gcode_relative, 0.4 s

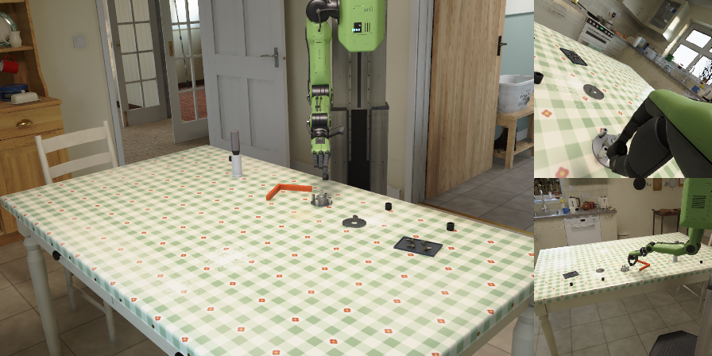R 530 -149 81, 29 2 -96, 96 -1 29, 8, tips 16 30 124, 16 61 125, 7 45 62, -10 44 55. Base. Camera 2353 -123 686, -94 -12 -32, -11 99 -5

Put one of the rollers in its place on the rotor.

G91 G1 X-8.2 Y-25.7 Z-0.7 A0.3 B-0.3 C-2.4 S0.0
M100 (base) 12.4 0.7 7.1
